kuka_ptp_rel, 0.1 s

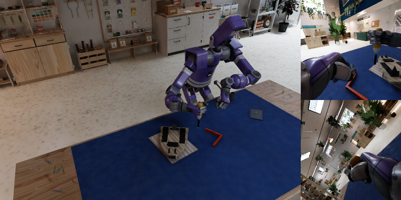R joints 32 47 26 81 127 -68 15, 497 -395 294, 18 98 5, 98 -19 4, 0, tips 36 63 103, 20 35 70, 5 34 69, -9 32 63. L joints 94 1 -82 98 24 -62 92, 458 -267 189, 0 -54 -84, -94 29 -18, 0, tips 35 -65 102, 21 -42 64, 5 -40 64, -10 -38 58. Torso joints 409. Base. Camera 1387 -1207 1104, -76 35 -54, 44 90 -5

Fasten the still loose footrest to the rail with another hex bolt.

R: PTP_REL {A1 0.16, A2 0.02, A3 -0.04, A4 -0.40, A5 0.08, A6 -0.22, A7 -0.17}
R: SET_index({index_x 0.1, index_y 1.0, index_z 0.1})
R: SET_ring({ring_x 0.9, ring_y 0.0, ring_z 0.1})
L: PTP_REL {A1 0.02, A2 -0.22, A3 -0.04, A4 -0.29, A5 0.01, A6 0.02, A7 -0.04}
SET_base({forward 0.0, left -15.0, turn_left -0.07})
